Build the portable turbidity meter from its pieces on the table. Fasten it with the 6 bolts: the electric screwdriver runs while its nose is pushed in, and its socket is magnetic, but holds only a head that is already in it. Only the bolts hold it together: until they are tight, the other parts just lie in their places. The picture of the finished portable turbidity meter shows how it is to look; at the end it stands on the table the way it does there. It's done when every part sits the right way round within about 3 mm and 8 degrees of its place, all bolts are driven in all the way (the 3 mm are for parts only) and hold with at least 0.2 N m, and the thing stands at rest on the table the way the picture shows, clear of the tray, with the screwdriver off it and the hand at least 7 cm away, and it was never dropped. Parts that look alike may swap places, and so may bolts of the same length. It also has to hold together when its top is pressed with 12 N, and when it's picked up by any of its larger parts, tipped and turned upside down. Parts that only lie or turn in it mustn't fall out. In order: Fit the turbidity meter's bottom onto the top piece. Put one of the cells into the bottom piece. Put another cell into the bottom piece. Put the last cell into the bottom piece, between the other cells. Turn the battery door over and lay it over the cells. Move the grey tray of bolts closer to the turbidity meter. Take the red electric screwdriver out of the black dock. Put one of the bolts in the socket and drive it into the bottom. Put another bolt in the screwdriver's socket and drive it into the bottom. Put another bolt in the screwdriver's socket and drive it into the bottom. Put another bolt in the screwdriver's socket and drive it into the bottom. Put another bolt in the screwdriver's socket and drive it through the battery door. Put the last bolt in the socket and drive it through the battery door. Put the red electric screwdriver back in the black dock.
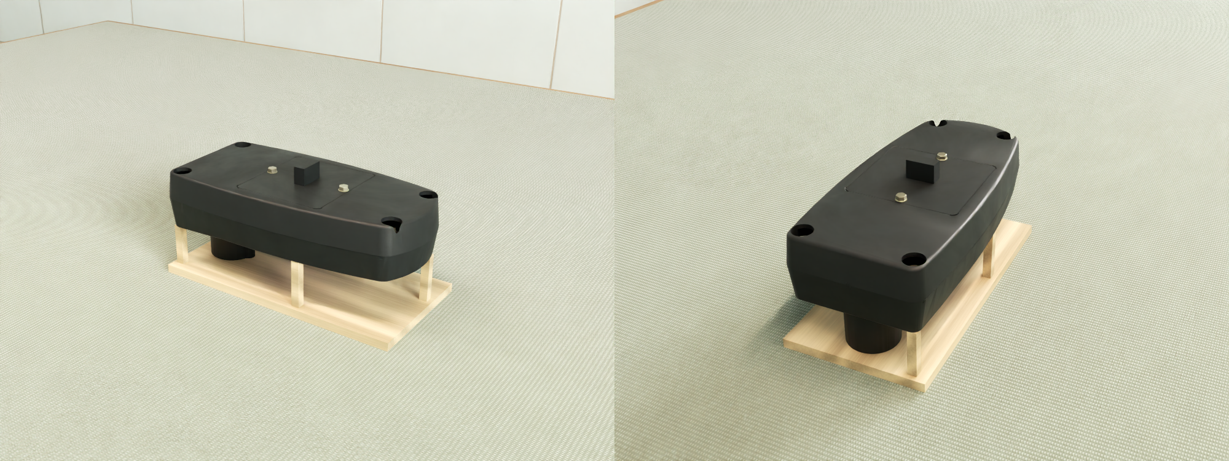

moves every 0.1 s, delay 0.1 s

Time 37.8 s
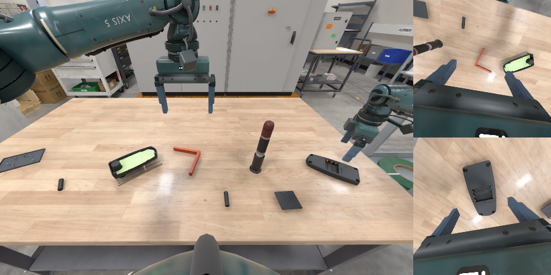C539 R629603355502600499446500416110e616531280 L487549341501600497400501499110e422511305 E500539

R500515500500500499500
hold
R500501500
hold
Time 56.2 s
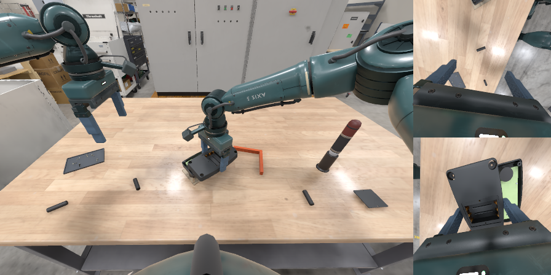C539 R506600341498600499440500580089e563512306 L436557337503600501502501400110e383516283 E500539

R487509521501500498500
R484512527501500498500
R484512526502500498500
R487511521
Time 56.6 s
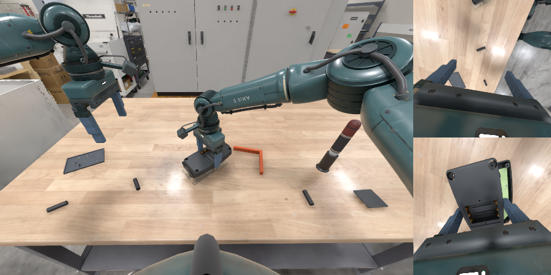C539 R501604349501600499440501580089e555518308 L436557337503600501502501400110e383516283 E500539

R492511513
R497511506
R499510502
R500508501
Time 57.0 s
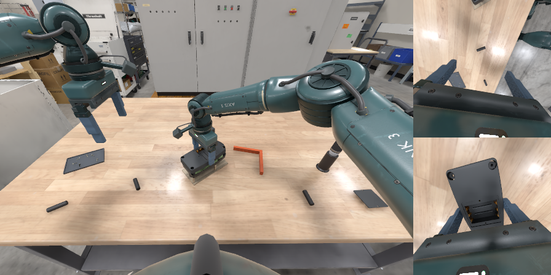C539 R498609355502600500440501580089e548525310 L436557337503600501502501400110e383516283 E500539

hold
hold
hold
hold
hold
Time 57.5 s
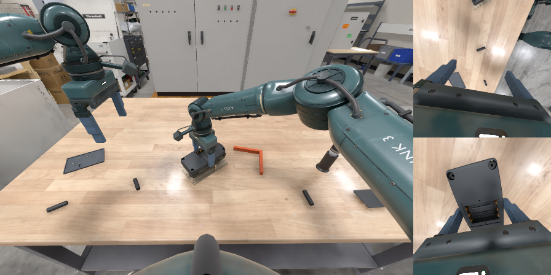C539 R498611355502600501440500580089e548526310 L436557337503600501502501400110e383516283 E500539

hold
R500500500
R500501501
R500502501
R500502501
R500503501
R501503501
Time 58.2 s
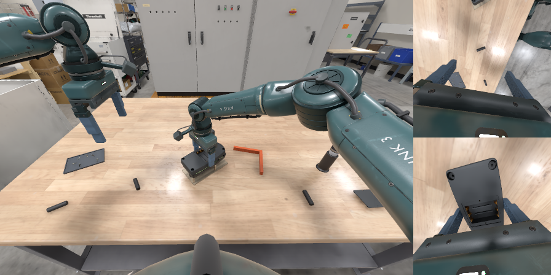C539 R498611356502600501440501580089e547527310 L436556337503600501502501400110e383516283 E500539

R502502500
hold
R502502500
R502502501
R501502502
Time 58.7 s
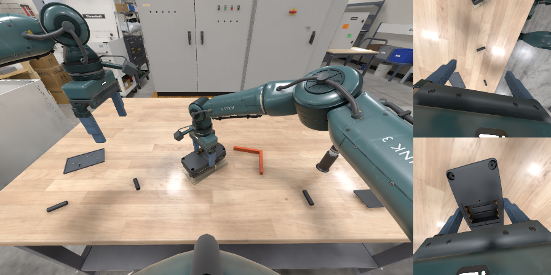C539 R498611356502600501440500580089e548527310 L436557337503600501502501400110e383516283 E500539

R501502502
hold
R501502502
R502502502
hold
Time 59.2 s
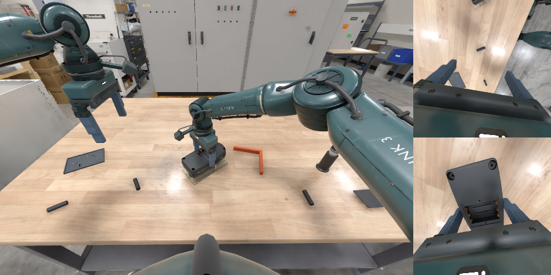C539 R498611356502600500439501580089e548527310 L436556337503600501502501400110e383516283 E500539

R502502501
hold
R500501500500500500500
R499502500499500501500
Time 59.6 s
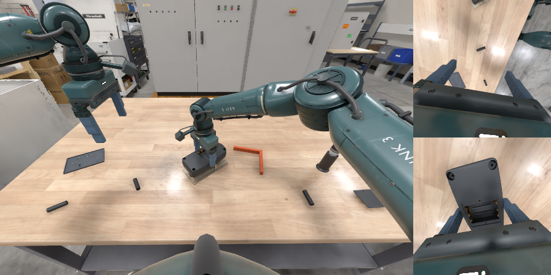C539 R499612356502600501440500580089e548527310 L436556337503600501502501400110e383516283 E500539

R498503499499499501500
R498503500499498501500
hold
R498503499499500501500
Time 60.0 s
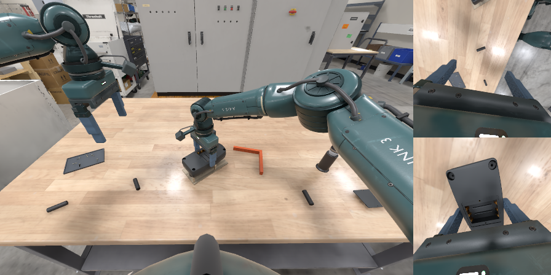C539 R499612356500600500439500579089e548528310 L436556337503600501502501400110e383516283 E500539

R498503498499501501500
R499503498499502501500
R499502498
R499501499499500500500
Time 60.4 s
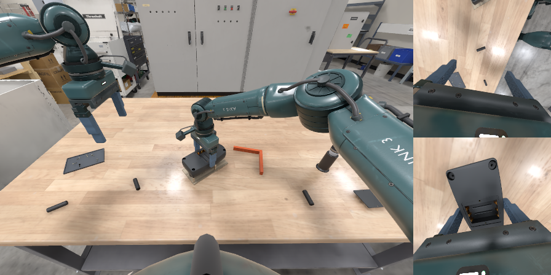C539 R499613356499600499440500580089e549528310 L436557337503600501502501400110e383516283 E500539

R499501499500499500500
hold
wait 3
Re509517503
R499502499
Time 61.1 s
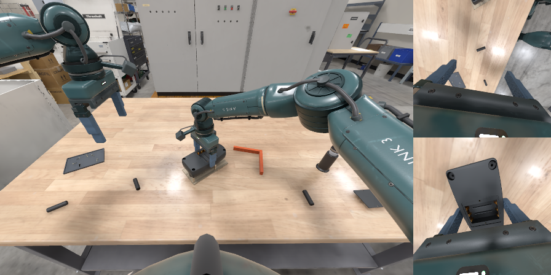C539 R498613356500600499440501580089e549528310 L436556337503600501502501400110e383516283 E500539

R500503500499499501500
hold
R500504500500500500500
R500504500500501500500
hold
R500504500500500500500
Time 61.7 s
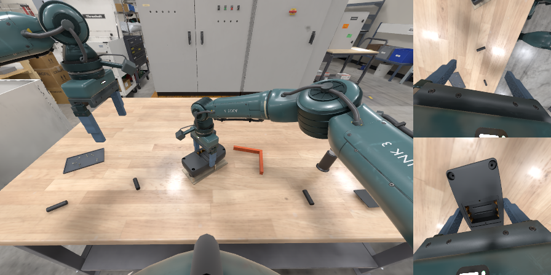C539 R498612356499600499440501580089e551532311 L436556337503600501502501400110e383516283 E500539

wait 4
Le501496500
hold
hold
hold
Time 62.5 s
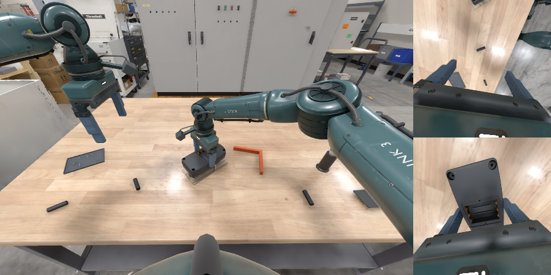C539 R498613356499600499440501580089e551532311 L436556337503600501502501400110e383516283 E500539

L500500501
R500504498
R500503494
R500502487
R499502479
R499502475
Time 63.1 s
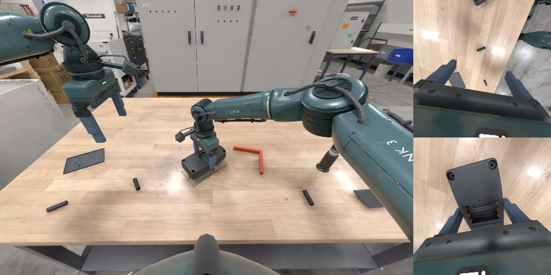C539 R498612353499600499440500580089e553531311 L436556337503600501502501400110e383516283 E500539

R500502472
R500502473
R500503475
R500503481
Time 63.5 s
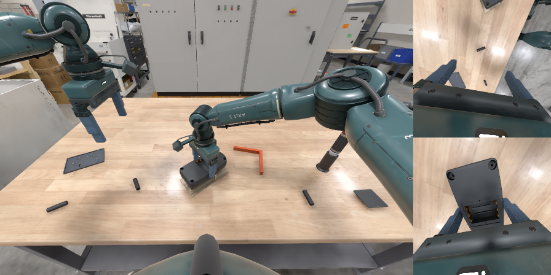C539 R498612342499600500439500580089e557527310 L436556337503600501502501400110e383516283 E500539

R501502487
R501502492
hold
hold
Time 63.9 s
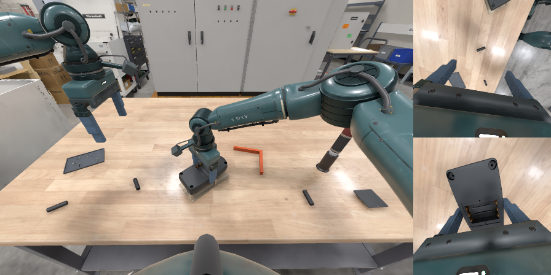C539 R498612338499600499439500579089e558525310 L436556337503600501502501400110e383516283 E500539

hold
Re506513502
hold
hold
R500501499
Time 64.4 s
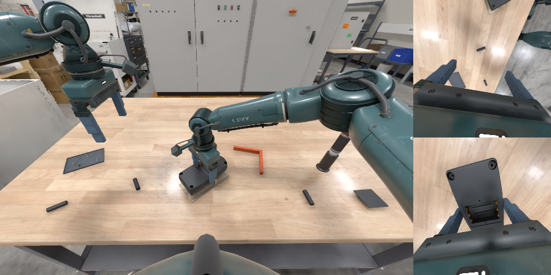C539 R498612338499600499439500579089e559528310 L436556337503600501502501400110e383516283 E500539

R500501499500500500520
hold
hold
hold
R501499501
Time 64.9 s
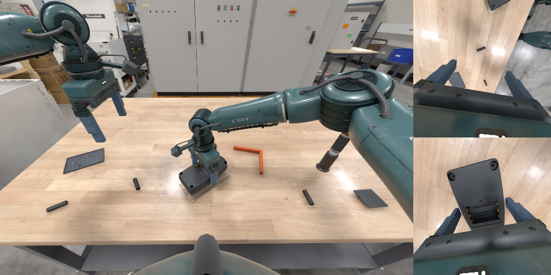C539 R498613338499600499439501579106e559528310 L436556337503600501502501400110e383516283 E500539

hold
hold
hold
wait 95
L500500500500500500460
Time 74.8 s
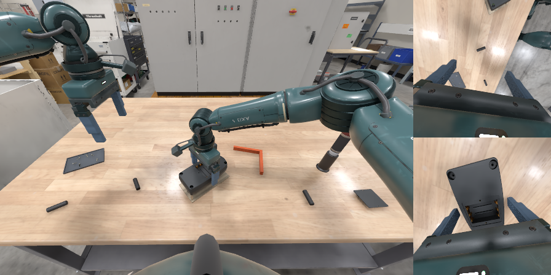C539 R498612338499600499439500579109e560528310 L436556337503600501502501400110e383516283 E500539

R499496500 L497499499500500500460
R499489500 L491497498500499500460
R500479499500499500500 L480495497500497499460
R503469499500497500500 L468495495500495498460
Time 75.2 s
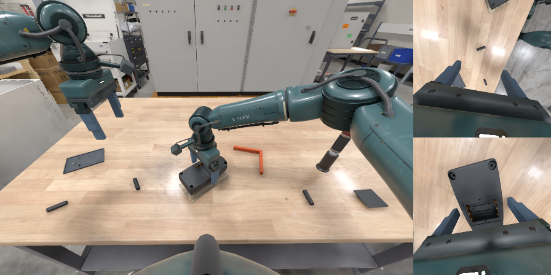C539 R498610338499600499439500579109e560527310 L434556336503600501502501400086e382516282 E500539

R509461499500493500500 L460499493500493497460
R518458499499488500500 L457506490500493497460
R527459499499485500500 L458513489500493497468
R534463498499484500500 L459516489500493497500
